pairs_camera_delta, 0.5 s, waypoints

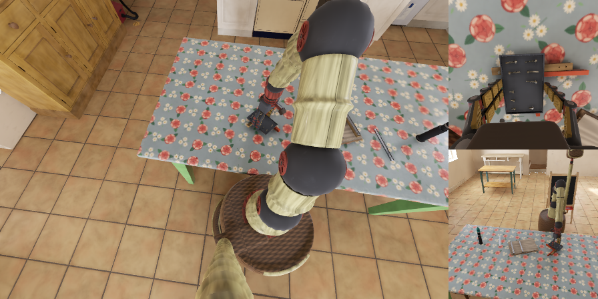R 212 -162 962, 0 40 92, 74 -62 27, 96. Base. Camera 1623, 0 -40 -92

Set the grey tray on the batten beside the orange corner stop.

position x=+1 y=+0 z=+1 rotation rx=-0.9 ry=-1.0 rz=+0.4 grip=-10
